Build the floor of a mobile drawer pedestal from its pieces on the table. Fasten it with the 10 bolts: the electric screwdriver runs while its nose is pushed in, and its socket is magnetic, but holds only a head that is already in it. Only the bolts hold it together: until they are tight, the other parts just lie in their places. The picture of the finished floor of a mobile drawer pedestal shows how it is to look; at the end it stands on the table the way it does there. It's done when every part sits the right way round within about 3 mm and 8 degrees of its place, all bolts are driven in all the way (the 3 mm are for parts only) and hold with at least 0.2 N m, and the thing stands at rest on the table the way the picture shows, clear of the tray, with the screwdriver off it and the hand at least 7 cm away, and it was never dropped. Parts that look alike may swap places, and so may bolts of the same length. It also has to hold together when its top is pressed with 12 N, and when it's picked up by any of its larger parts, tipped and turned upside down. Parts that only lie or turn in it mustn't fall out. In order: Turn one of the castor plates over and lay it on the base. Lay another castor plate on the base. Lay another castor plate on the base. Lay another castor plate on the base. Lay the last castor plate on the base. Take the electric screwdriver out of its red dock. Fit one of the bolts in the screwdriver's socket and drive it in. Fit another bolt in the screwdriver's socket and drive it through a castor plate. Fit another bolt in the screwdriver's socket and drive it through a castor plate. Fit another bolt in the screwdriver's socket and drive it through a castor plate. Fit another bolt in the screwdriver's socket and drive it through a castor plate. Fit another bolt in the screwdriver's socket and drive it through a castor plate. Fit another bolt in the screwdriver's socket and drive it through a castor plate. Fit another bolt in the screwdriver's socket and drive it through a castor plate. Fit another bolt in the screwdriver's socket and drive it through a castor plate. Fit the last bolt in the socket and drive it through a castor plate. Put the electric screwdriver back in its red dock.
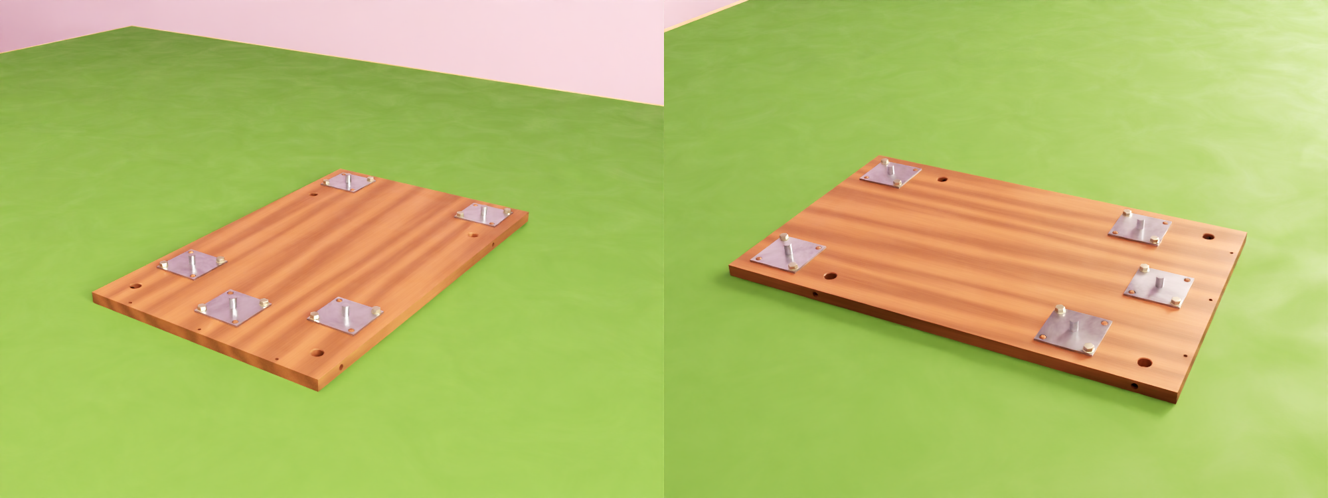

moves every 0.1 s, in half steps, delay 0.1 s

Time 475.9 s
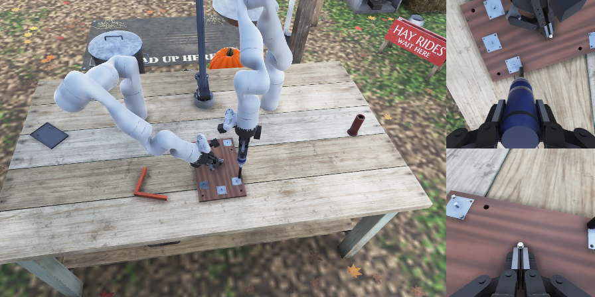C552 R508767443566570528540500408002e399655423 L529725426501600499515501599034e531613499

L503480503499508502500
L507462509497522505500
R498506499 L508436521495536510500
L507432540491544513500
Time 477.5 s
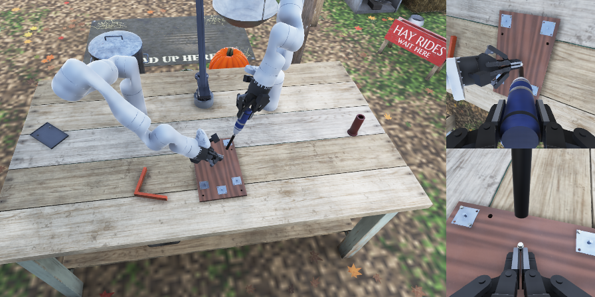C552 R507759443566570528539500408002e399647427 L530705452466593484588537530034e569596534

hold
hold
hold
hold
hold
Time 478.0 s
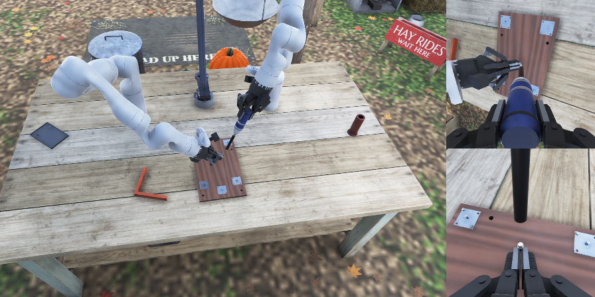C552 R507757443566570528539500408002e399646428 L530706452466593484588538528034e570596534

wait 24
L498502499
L496508499
L494516500
L494518500
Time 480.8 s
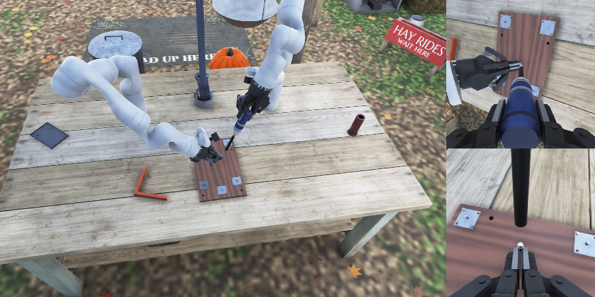C552 R507758443566570528539500408002e399646428 L529707452466593484588538528034e570596533

L493516498
L493512498
L493510498
L495510497
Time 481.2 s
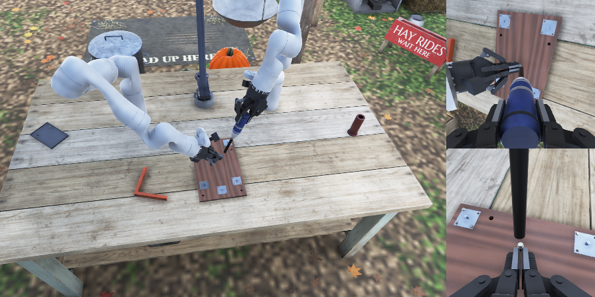C552 R507758443566570528539500408002e399646428 L528711452466593485588538528034e569597531

R500498500 L495508497
L498506499
L499502498
L499502498
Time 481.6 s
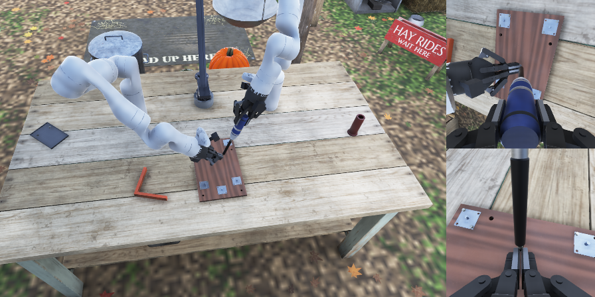C552 R507757443566570528539500408002e399646428 L527713451466593484588538528034e568597529

hold
L500500500
L500500500
L500502500
L498502501502492501500
L498502501509478504500
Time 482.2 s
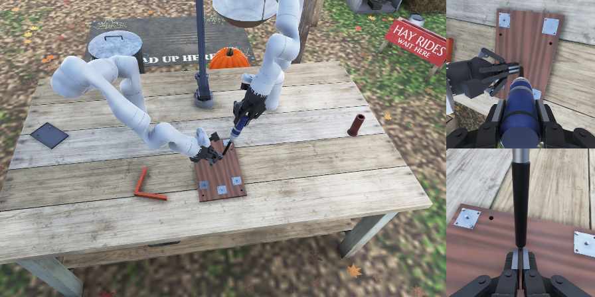C552 R507757443565570528539500408002e399646428 L527713451465593484588538528034e568597528

L498500501514462506500
L498500499517452508500e488500501
L498500499519448507500
L498500499519448507500e480500502
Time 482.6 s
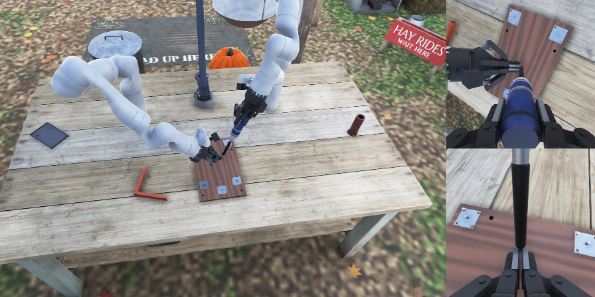C552 R507758443565570528539500408002e399646428 L527714451466593484576537553034e567597529

L500500500519448509500
L500500500519446509500e476502503
L498500499519446509500
L498500499519446509500e471502502
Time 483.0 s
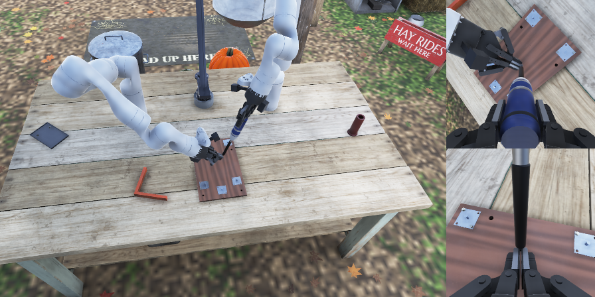C552 R507757443565570528539500408001e399646428 L527714451467593484548531582034e563597529

L498498499519450507500
L498498499519452507500
L500498500517452508500
L500498500515458508500
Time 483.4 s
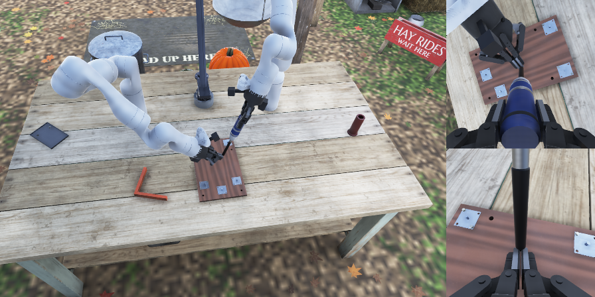C552 R507757443565570528539500408002e399646428 L526714451468594485511519597034e558597530

L500500500510468505500
L500500500502492501500
L500500500493516498500
L500500500489532497500
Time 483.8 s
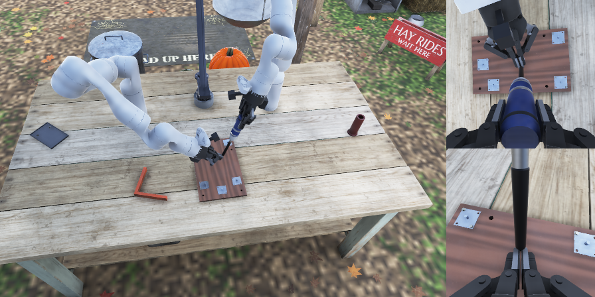C552 R507757443565570528539500408002e399646428 L526714451468593485489512599034e558597530

L500500500486536496500
L500500500491524496500
hold
hold
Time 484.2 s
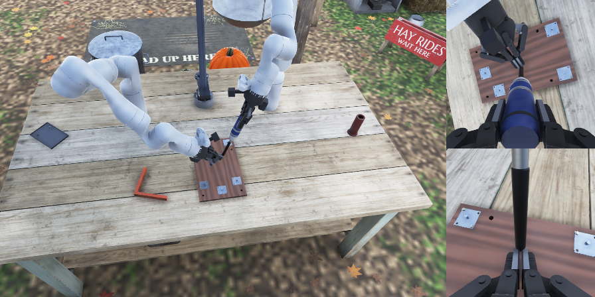C552 R507757443565570528539500408002e399646428 L526714451467593485511520597034e559597530

hold
hold
hold
hold
hold
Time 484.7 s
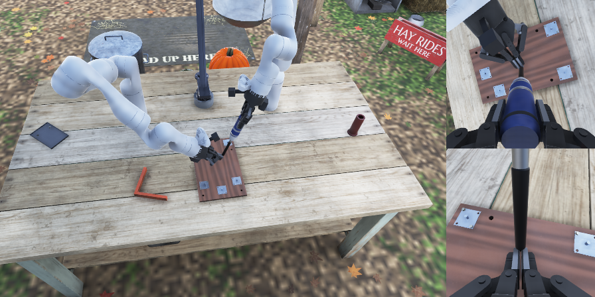C552 R507757443565570528539500408002e399646428 L527714451467593485512520597034e559597529

hold
hold
hold
hold
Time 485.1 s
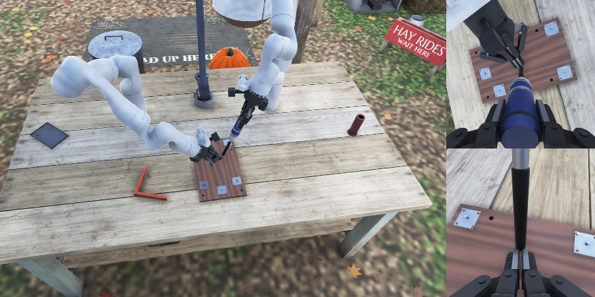C552 R507757443565570528539500408002e399646428 L527714451467593485512520597034e559597529

hold
hold
hold
hold
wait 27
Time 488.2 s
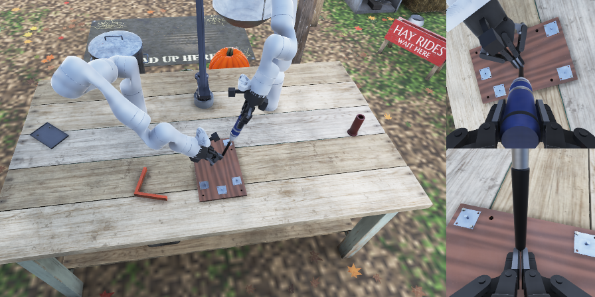C552 R507757443565570528539500408002e399646428 L527714451467593485512520597034e559597530

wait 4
R500500500500500500514
hold
R500500500500500500504
R495494497 L502492501
R488486493 L507482502
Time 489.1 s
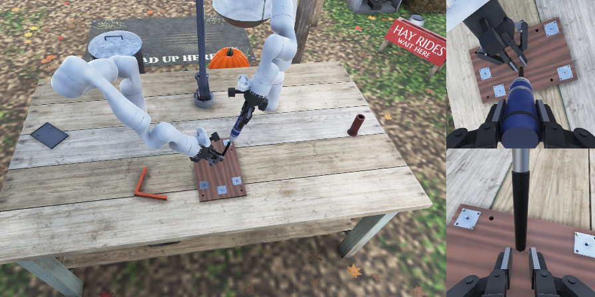C552 R507757443565570528539500408018e399646428 L527714451467593485512520597034e559597529

R474478489 L510472497
R462474490500502500500 L510470491501500498500
R439476490503504503500 L510476478
R419482492505504505500 L506488469503502495500e460508476
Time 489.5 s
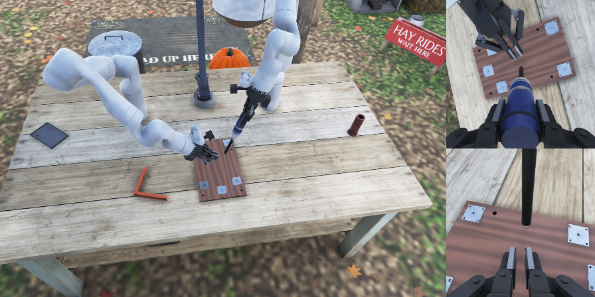C552 R502753441566570527539500408010e394642431 L528710450468594485512520597034e561597531

R404488490506506507500 L504498462504500493500
R396494494507508509500 L497502459504500491500
R395496497507512510500e447466548 L497506459503500489500
R395498497508514512500 L493506460505500488500
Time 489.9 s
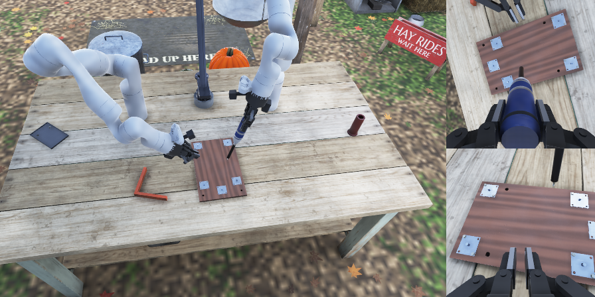C552 R483750440564572527534505406010e381636439 L529709443473595487513517598034e552599525

R398500500510514512500 L490506459505500488500
R398502500510516514500 L490508457504500486500
R398502498511518516500 L488510458504500486500
R397502496511520518500 L488510458504500486500
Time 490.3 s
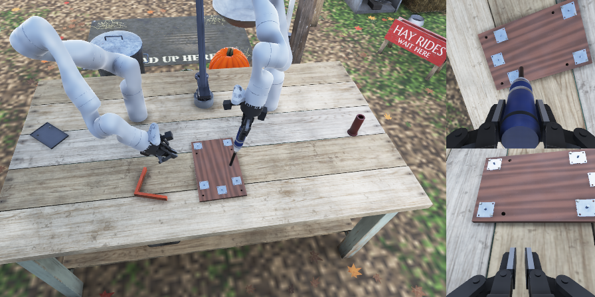C552 R458750440559577524520515403010e371629450 L527711433484598492515511598034e540604515

R397502496513520517500 L490508459505500488500
R399500496513522517500 L490510459505500488500
R399500496512524519500 L491514461505500488500
R401500497512526519500e511470538 L493516462503500489500
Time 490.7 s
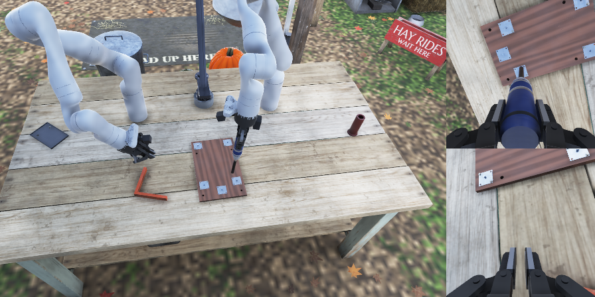C552 R435750439554582522502525403010e367622461 L524713424494600496515505599034e530611505

R400500500512528519500 L494518466502500491500
R396500501510528520500 L494522473502500493500
R397498504510528520500 L495524483503500495500
R398498508510530520500 L496518493501500498500
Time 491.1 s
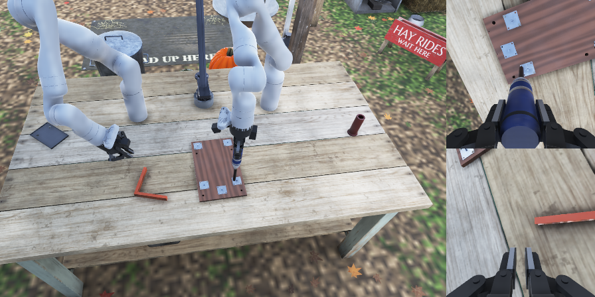C552 R414750439546587518478531407010e368616469 L523718418500600498516502599034e524618496

R400498514510532520500 L495510497499500498500
R400500520510532520500
R401500524508532521500
R404502528506532521500
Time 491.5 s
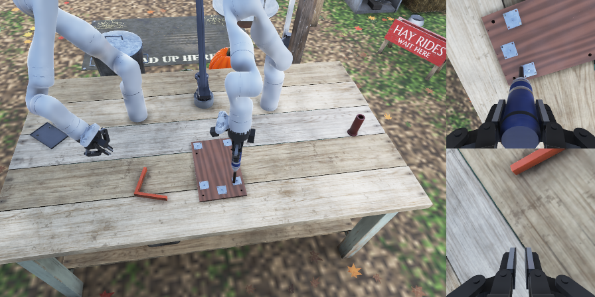C552 R392749443537592514452532418010e369612476 L522720417502600499516501599034e522620495

R407500531506532519500
R406500533506532519500
R407498537505532517500
R410500542503532518500
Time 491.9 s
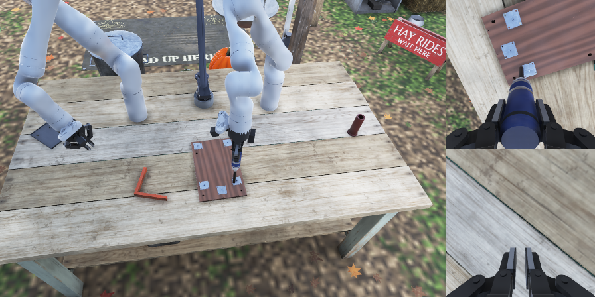C552 R371749450527596510430527434010e370609483 L522720417501600499516501599034e522620495

R410502549502532516500
R413506552502532516500
R413506554502530516500
R416506555500528515500
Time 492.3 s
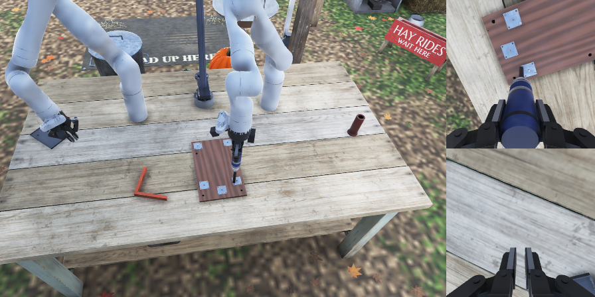C552 R352750461518598507414519454010e369608488 L522720417501600498516501599034e522620495

R417506557499528513500
R419506559499528513500
R421506558499526513500
R421506560499524511500
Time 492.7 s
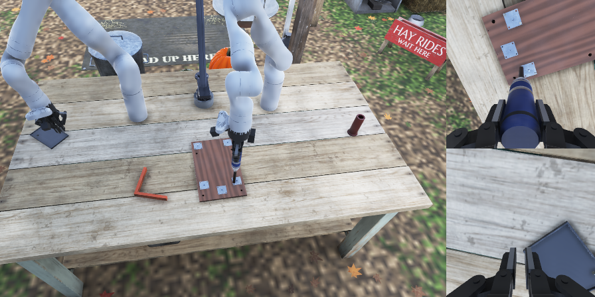C552 R336751472511599503405512471010e366608494 L522720417501600498516501599034e522620495

R423510557498522509500
R422514556498520509500
R431518549498516509500
R439522542498516509500
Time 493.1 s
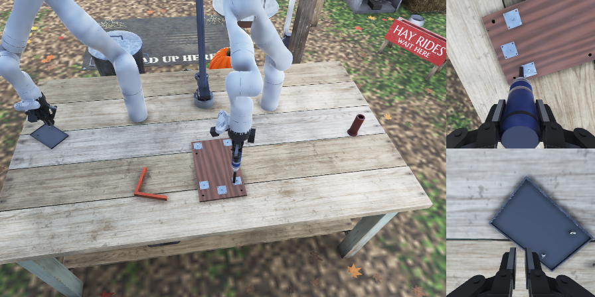C552 R318754486504600501401504488010e360610498 L522720417501600499516501599034e522620495

R461530530497514505500
R476534517499510504500
R488530508499506504500
R497524503499504502500
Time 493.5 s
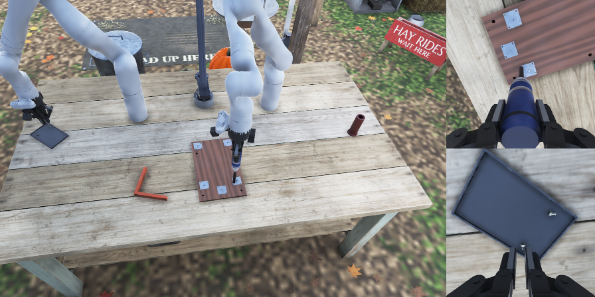C552 R310760491501600499400501497010e352614501 L522720417501600499516501599034e522620495

R501514502
hold
R502500499501500502500
hold
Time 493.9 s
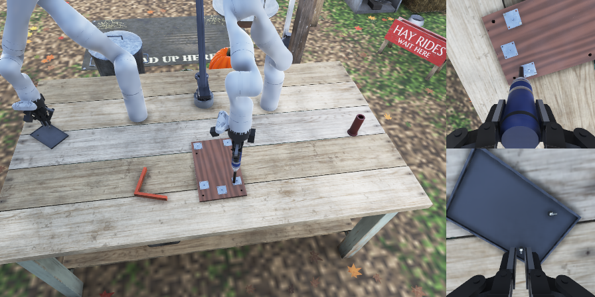C552 R310763492500600499400500499010e350615501 L522720417501600499516501599034e522620495

hold
hold
hold
hold
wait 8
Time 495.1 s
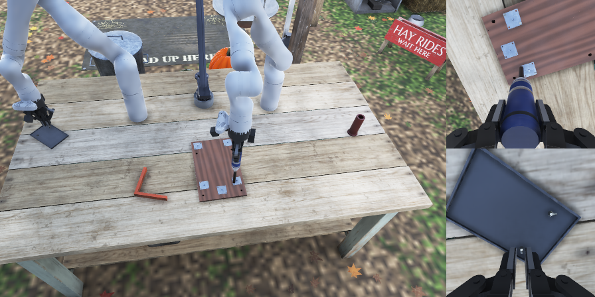C552 R310762492499600499400499499010e350615500 L522720417501600499516501599034e522620495

hold
hold
hold
hold
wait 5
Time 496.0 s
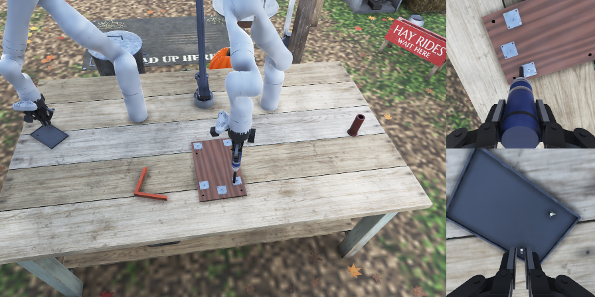C552 R310762492499600499400499499010e350615500 L522720417501600499516501599034e522620495

hold
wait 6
R500504500
R498508499
R500514500
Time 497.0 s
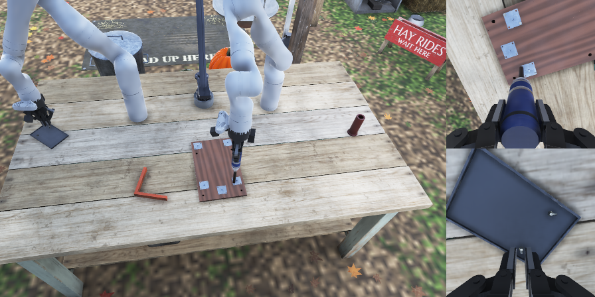C552 R310762492499600499400499499010e350615500 L522720417501600499516501599034e522620495

R498514499
R500514500
R498510501
R498510501
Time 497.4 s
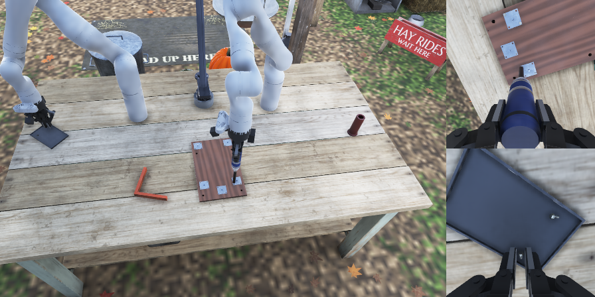C552 R309765492500600499400500499010e348617500 L522720417501600499516501599034e522620495

R500510500
R500508500
R500506500
R500504500
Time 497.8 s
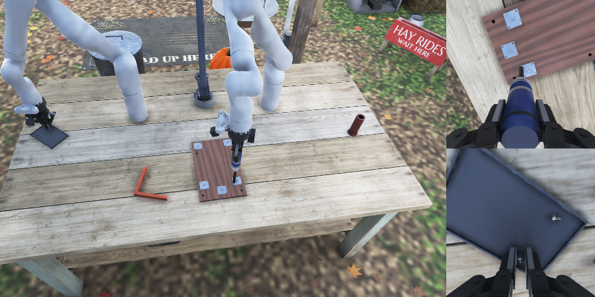C552 R309768492500600499400500499010e346618499 L522720417501600499516501599034e522620495

R500504500
R500504500
R502504499
hold
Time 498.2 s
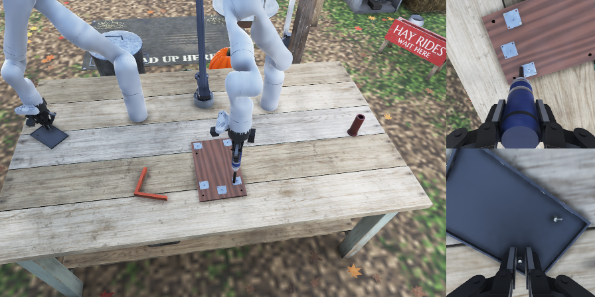C552 R309769492500600499400500499010e345619499 L522720417501600499516501599034e522620495

hold
R500500500500500500497
hold
hold
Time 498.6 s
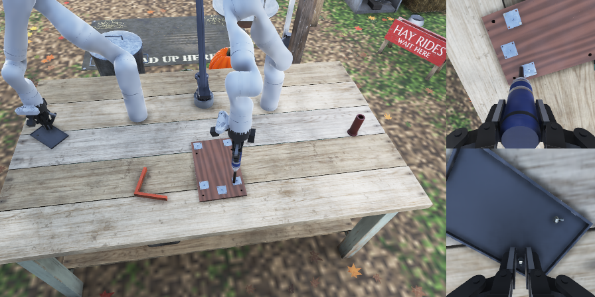C552 R309769492500600499400500499010e345619499 L522720417501600499516501599034e522620495

hold
hold
hold
R500500500500500500497
hold
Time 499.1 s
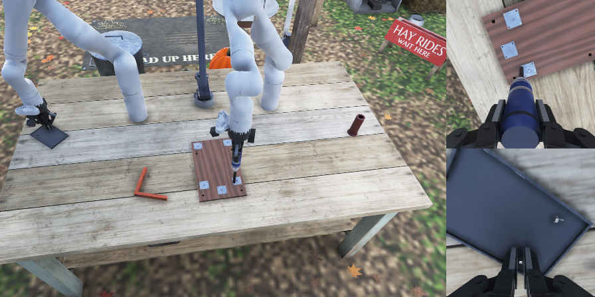C552 R309769492500600499400500499006e345619499 L522720417501600499516501599034e522620495

hold
hold
hold
hold
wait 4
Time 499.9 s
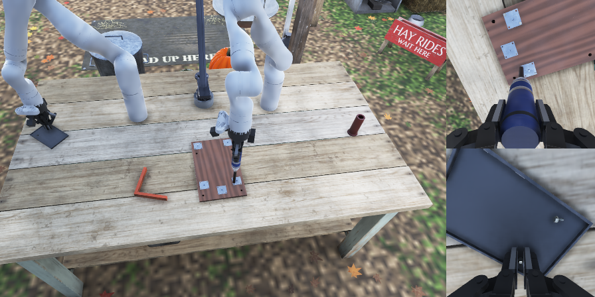C552 R309769492500600499400500499006e345619499 L522720417501600499516501599034e522620495

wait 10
R498498499
R496494495
R493492491
R490496488
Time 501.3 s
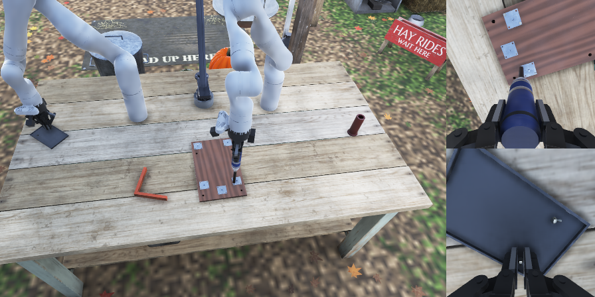C552 R309768491500600499400500499006e346619499 L522720417501600499516501599034e522620495

R490502486
R492508488
R494508493500500500504
hold
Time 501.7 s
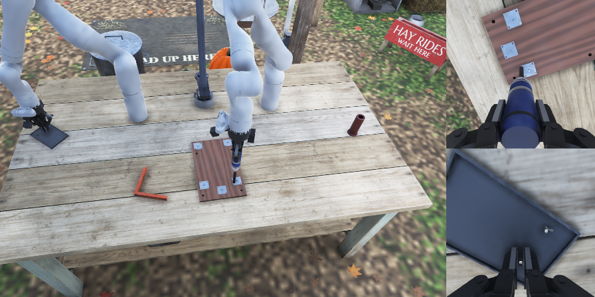C552 R307769489499600499400499499006e345619497 L522720417501600499516501599034e522620495

R499498498502500499500
R499488498504500499500
R501480502508500500500
R500480515515500500500
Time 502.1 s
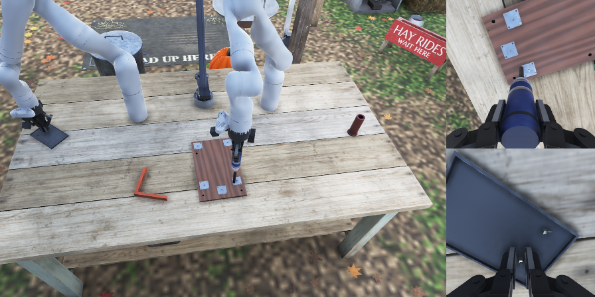C552 R307767488500600501400500499010e345620496 L522720417501600499516501599034e522620495

R501488518517500501500
R500494521515500502503
R500498515511500501500
R500500508
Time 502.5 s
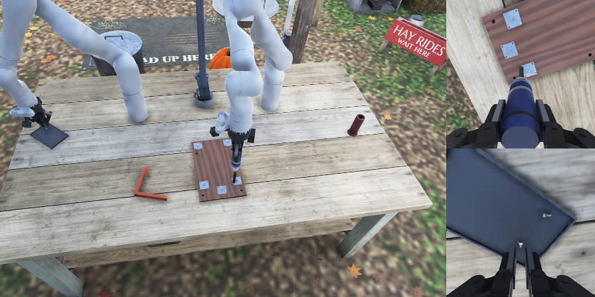C552 R307765492499599511400499499010e349619489 L522720417501600498516501599034e522620495

hold
R501500502500500500495
hold
hold
